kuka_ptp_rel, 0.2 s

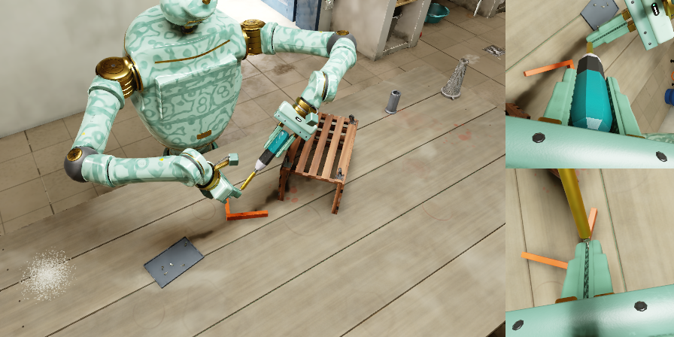R joints 88 41 -72 97 -102 83 -62, 541 -88 169, 0 60 -80, 100 -1 0, 2. L joints 112 37 -88 94 -76 70 -12, 542 34 279, 0 -70 -72, -71 -51 49, 29. Torso joints 231. Base. Camera 1195 -448 1038, -59 37 -72, 53 85 1

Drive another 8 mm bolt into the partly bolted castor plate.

R: PTP_REL {A1 0.02, A2 -0.09, A3 -0.03, A4 -0.09, A5 -0.02, A6 0.01, A7 0.01}
R: GRIP(0.0)
L: PTP_REL {A1 -0.26, A2 -0.19, A3 -0.06, A4 -0.13, A5 -0.07, A6 -0.26, A7 0.01}
L: GRIP(0.1)
